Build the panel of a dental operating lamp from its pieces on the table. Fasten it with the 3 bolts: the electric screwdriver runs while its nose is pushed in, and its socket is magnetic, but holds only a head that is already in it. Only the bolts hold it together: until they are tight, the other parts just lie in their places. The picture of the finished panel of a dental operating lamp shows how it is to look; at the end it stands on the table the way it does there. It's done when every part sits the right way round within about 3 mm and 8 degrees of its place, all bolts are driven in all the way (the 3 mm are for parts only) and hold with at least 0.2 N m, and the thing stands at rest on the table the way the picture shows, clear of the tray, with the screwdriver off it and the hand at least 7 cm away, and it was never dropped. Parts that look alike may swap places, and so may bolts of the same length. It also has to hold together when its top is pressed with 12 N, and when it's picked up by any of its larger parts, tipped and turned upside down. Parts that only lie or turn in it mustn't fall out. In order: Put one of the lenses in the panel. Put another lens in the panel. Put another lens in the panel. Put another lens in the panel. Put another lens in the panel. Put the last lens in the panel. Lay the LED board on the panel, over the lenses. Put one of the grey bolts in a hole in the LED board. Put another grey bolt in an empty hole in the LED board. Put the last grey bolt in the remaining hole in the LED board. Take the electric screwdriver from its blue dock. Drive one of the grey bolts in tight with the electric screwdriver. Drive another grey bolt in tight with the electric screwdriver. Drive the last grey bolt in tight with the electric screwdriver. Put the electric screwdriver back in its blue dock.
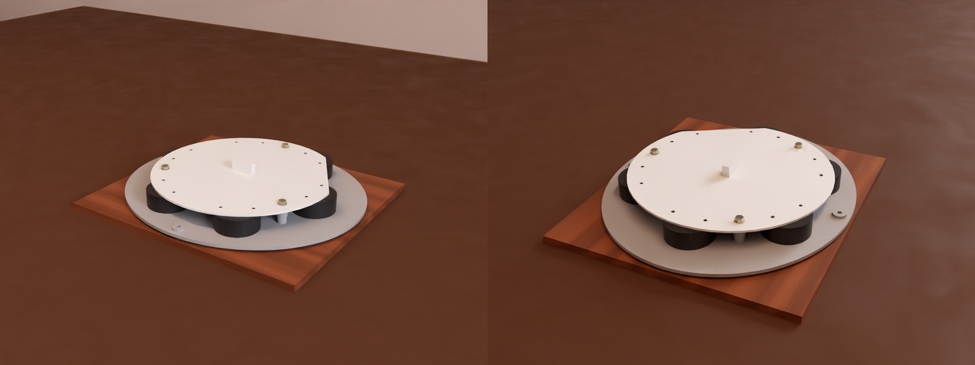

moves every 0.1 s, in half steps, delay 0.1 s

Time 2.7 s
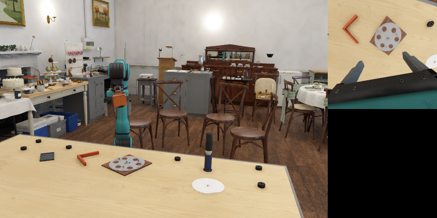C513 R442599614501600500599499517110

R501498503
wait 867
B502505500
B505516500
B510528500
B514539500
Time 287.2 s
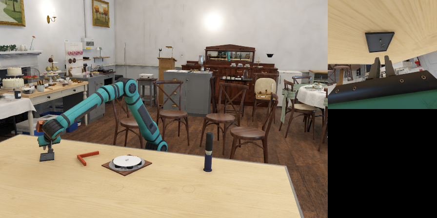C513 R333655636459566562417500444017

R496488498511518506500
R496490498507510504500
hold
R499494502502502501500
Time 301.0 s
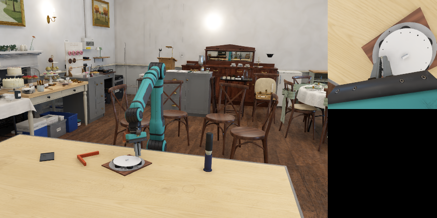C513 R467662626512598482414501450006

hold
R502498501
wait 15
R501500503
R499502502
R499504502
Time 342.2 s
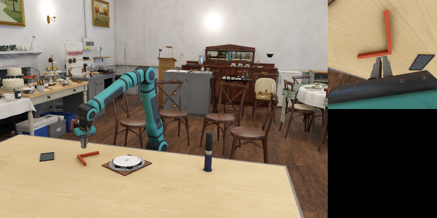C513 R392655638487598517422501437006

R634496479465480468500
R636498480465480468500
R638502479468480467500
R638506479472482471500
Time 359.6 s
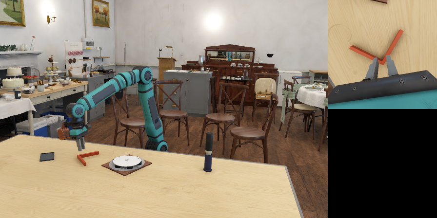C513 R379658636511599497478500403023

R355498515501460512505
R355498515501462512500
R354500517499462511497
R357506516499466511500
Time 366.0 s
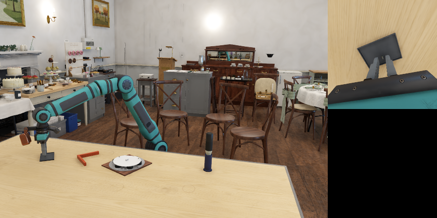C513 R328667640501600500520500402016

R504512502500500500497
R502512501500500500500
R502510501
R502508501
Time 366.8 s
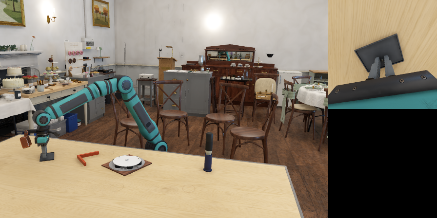C513 R329671640500600500521500402014

R502498501500500500497
R502498501500500500497
R502498501500500500497
hold
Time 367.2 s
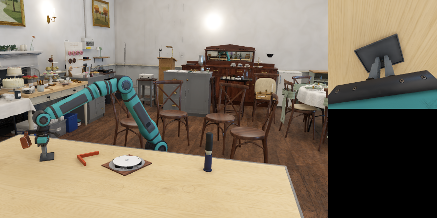C513 R329671640501600500521500402007

R501498503500500500497
R501498503499500502497
hold
hold
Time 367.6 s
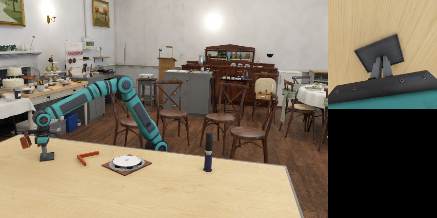C513 R329671640500600500521500402006

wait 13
R502494501
R502488501
R502482501498502499500
R501482503498506499500
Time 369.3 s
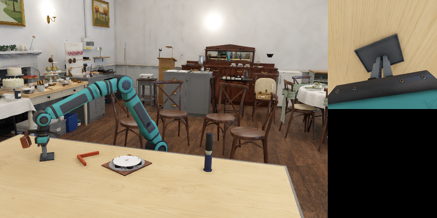C513 R329670640500600500520500402006

R501486503500512500500
R502490501500520500500
R502492501500528500500
R504492502500536500500
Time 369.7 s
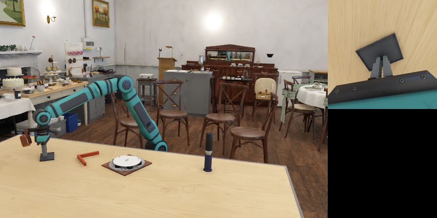C513 R329669640500600500511500401006

R505492503500542500500
R508494502500546500500
R508496502500548500500
R507498504500548500500
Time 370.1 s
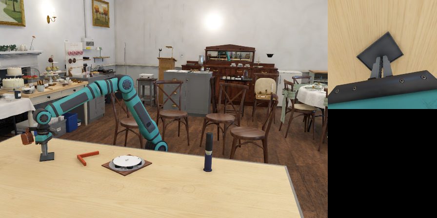C513 R329668640500600500490500401006

R505498503500546500500
R505500503500542500500
R504500502500538500500
R504502502500530500500
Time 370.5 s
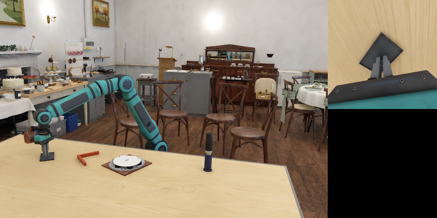C513 R330669641501600500465500406006

R504502502500522500500
R504506502
R501508503500506500500
R501508503
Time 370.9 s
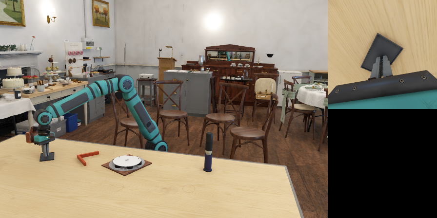C513 R330670641501600500454500411006

R501506503500502500506
hold
hold
hold
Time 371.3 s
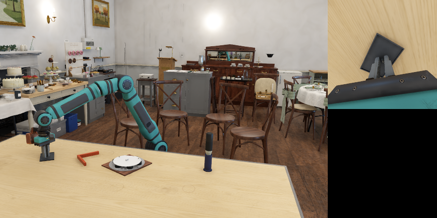C513 R330671641501600500453500412012

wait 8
R502492501
R502484501
R502476501500500504500
R501472503504500509500
R501474503508500518500
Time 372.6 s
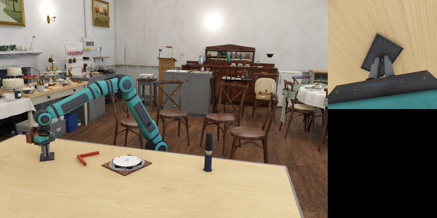C513 R330669641500600500453500412012

R502474501512500525500
R502474501517500532500
R502472501519500536500
R501474503522500539500
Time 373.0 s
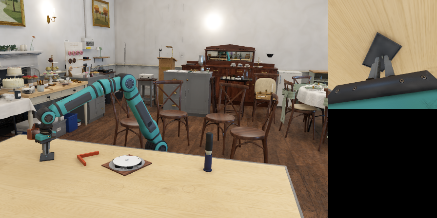C513 R330665641486599507453500412012

R502472501521500541500
R501470503523500542500
R502470501522500544500
R502472501523500542500
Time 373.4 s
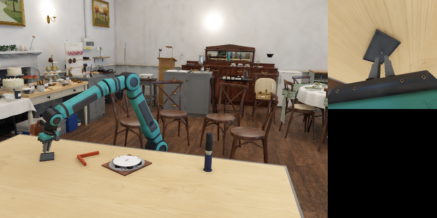C513 R330662641467593518453500412012

R502472501523500542500
R502472501523500542500
R499472502521500541500
R499474502520498538500
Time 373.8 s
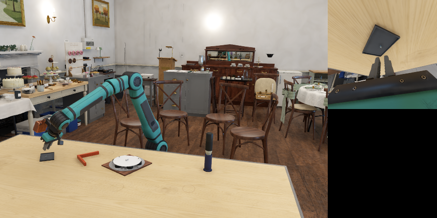C513 R330658641445578530452501412012

R496476503516498534500
R496478503513500525500
R494482506508500518500
R494488506
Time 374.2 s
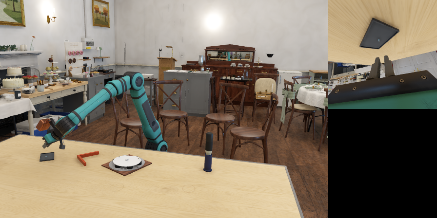C513 R330655641433565536453500412012

hold
R498494504501500503500
R501496503
hold
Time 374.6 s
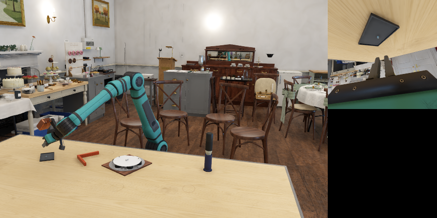C513 R329653642430561537453500412012

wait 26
R502498501
R502504501
R501512503
R501528503500498500500
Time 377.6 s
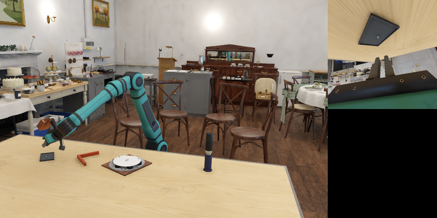C513 R329654642430561537453500412012

R499542502
R499552502500496500500
R499554502
R499544502
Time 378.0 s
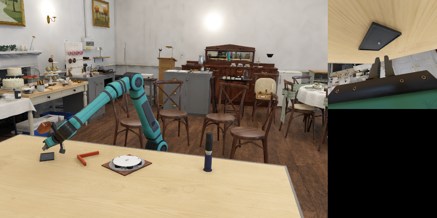C513 R329661642429561537454500411012

R502530501
hold
hold
hold
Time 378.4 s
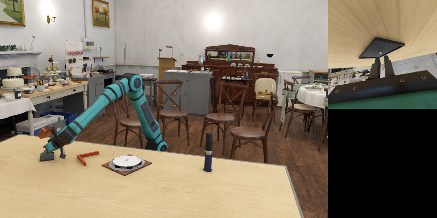C513 R329666642429561536455500411012

R501498503
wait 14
R502498501
R502502501
R502504501
R502508501
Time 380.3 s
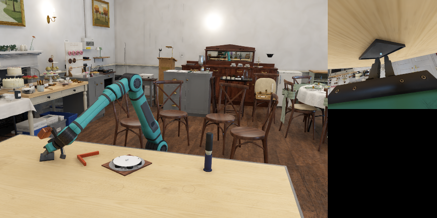C513 R329667642429561536455500411012

R502508501
R502508501
R501506503
R501504503
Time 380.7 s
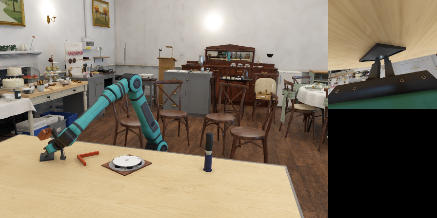C513 R329669641429561536455500411012

R501502503
hold
R502500501500500500488
hold
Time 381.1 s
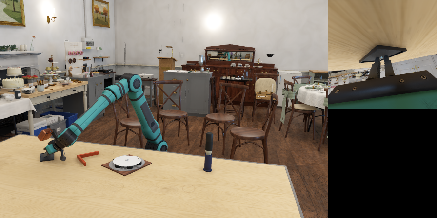C513 R329669642429561536455500411009

hold
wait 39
R501492503
R502482501
R507462499
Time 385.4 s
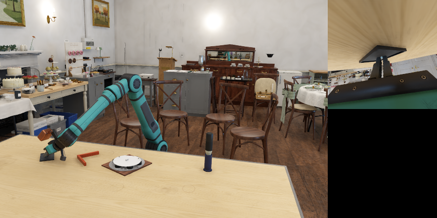C513 R329669641429561536455500411006

R518440496498500499500
R544432490497500494500
R572434480494500490500
R603450469492500482500
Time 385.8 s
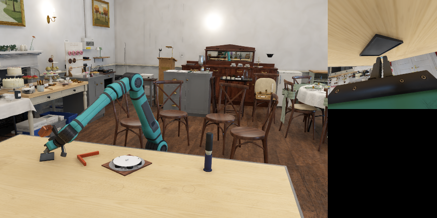C513 R332661640430562536455500411006

R623464462487502473500
R636478460482502465500
R642488456481502460500
R646494456477502458500
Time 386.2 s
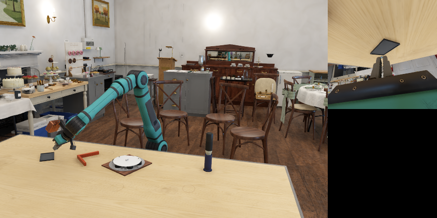C513 R349656635438572532454500411006

R647498455478502456500
R649498456478502456500
R649496456478502456500
R650496454476502455500
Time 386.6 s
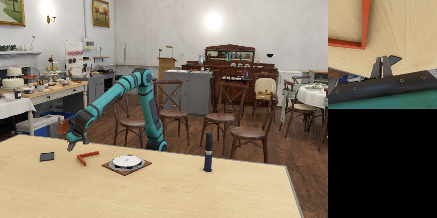C513 R375655627459588522453500412006

R650498454475502457500
R650498454475502457500
R649498456475502457500
R650498454476502455500
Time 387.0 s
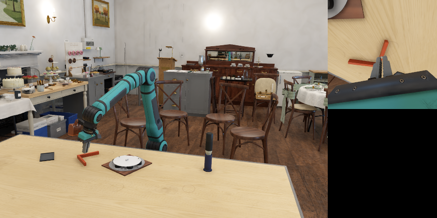C513 R399655619480598510452500412006

R650498454476502455500
R650500454477502458500
R649502456479502459500
R644506457481502464500
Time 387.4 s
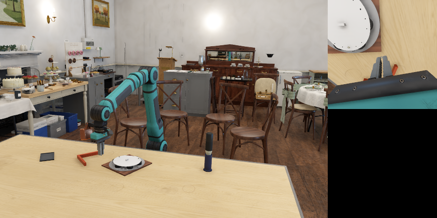C513 R423655611503600498451500413006

R636510460485502474500
R613518468489502483500
R586526476
R553532486497500494500
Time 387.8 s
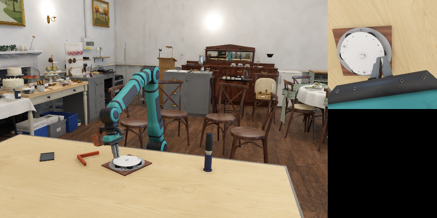C513 R444657605517598490450500413006

R527532492
R512524499
hold
hold
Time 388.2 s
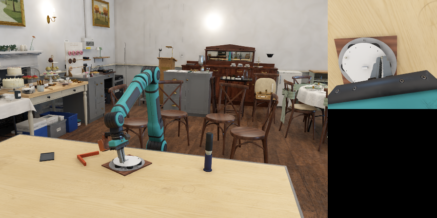C513 R449662603519598489450500413006

R502498501
R502498501
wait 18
R499500502
hold
R497502501
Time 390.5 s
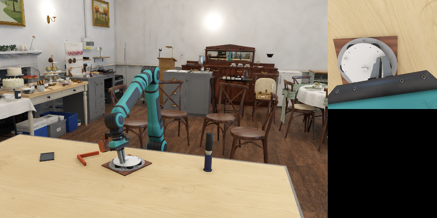C513 R449663603519598489450500413006

R500502500
R500504500
R501504503
hold
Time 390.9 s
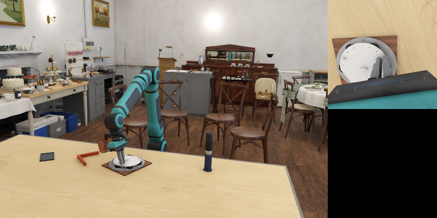C513 R448664603519598489450500413006

R501502503
hold
R501502503
hold
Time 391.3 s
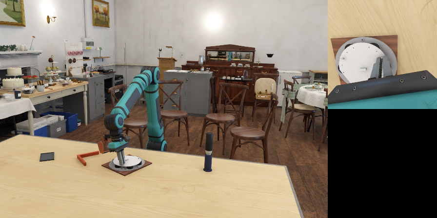C513 R448664603519598489450500413006

R501502503
hold
hold
hold
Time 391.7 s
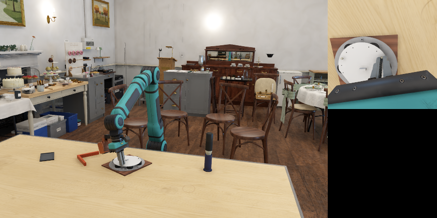C513 R448665603519598489450500413006

hold
hold
hold
R501496503500500500515
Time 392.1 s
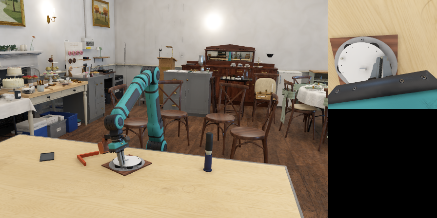C513 R448665603519598489450500413006

R501496503500500500507
hold
hold
hold
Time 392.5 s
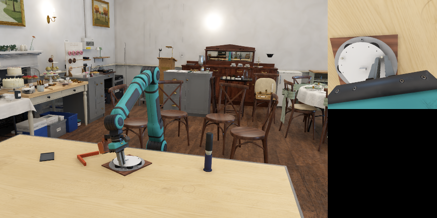C513 R448665604519598489450500413013

hold
hold
hold
hold
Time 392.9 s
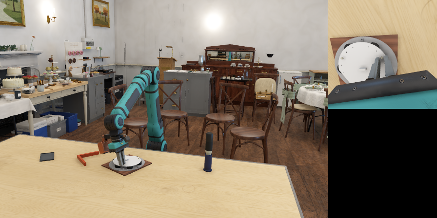C513 R448665603519598489450500413013

hold
hold
hold
hold
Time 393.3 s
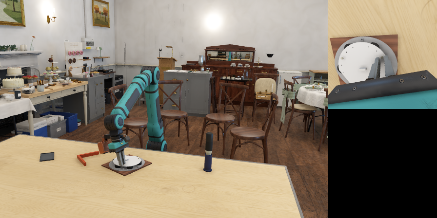C513 R448665604519598489450500413013

hold
hold
hold
hold
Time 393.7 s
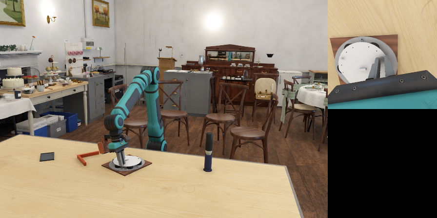C513 R448665604519598489450500413013

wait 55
R502490501
R502482501
R506468501
R514458503500500500504
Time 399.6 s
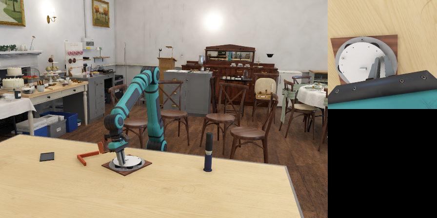C513 R448664603519598489450500413013

R535452503
R560448503499500502500
R588446502501500503500
R610446503503500504506
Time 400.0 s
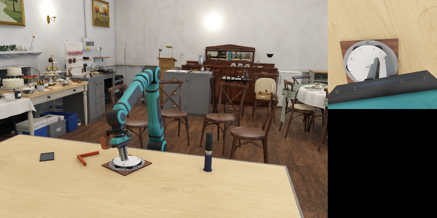C513 R454656604519598489450500413017

R623446503503500506500
R631446505503500506506
R633448506503500506500
R634448504503500506504
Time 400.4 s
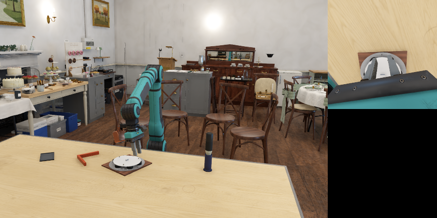C513 R471649604516598491450500413029

R634448504503500506500
R634450504503500506506
R632450503504500505500
R632450503504500505504
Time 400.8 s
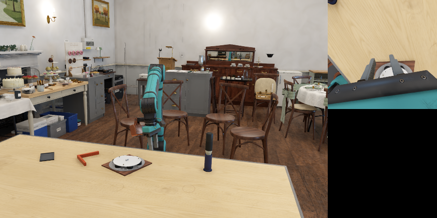C513 R495640604511599493450500413039

R633450502504500505500
R632450503505500507506
R633450502505500507500
R632450503505500507504
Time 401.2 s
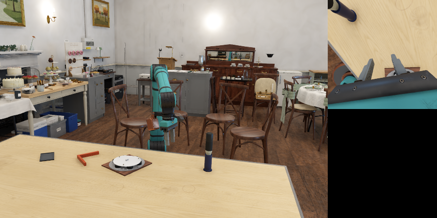C513 R517632604507600496450500413049

R632450503504500505500
R632448503504500505504
R631448505504500505500
R631448505504500505500
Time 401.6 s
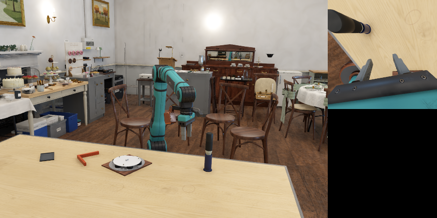C513 R539624605503600499450500414057

R622452505503500504500
R607456503
R583466502
R558476502
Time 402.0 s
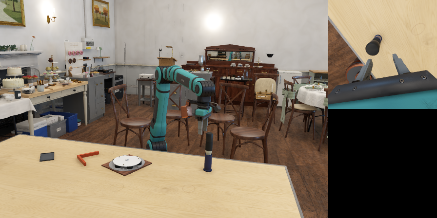C513 R558617605500600500450500414057

R535484503
R517492502
R505496503500500500500
hold
